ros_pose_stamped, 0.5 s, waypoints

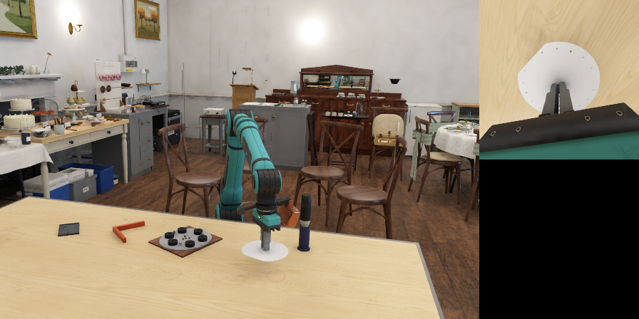R 861 -4 79, 0 1 -100, -97 -26 0, 5. Base. Camera 2099 -322 671, -96 17 -23, 18 98 2
pose: {position: {x: 0.8612, y: -0.0040, z: 0.0786}, orientation: {x: -0.793, y: 0.609, z: 0.003, w: 0.002}}
gripper: {position: 0.0046}
base: {forward: 0.0000, left: 0.0000, turn_left: 0.000}

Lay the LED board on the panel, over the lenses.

pose: {position: {x: 0.8242, y: -0.0718, z: 0.0793}, orientation: {x: -0.559, y: 0.829, z: 0.002, w: 0.001}}
gripper: {position: 0.0000}
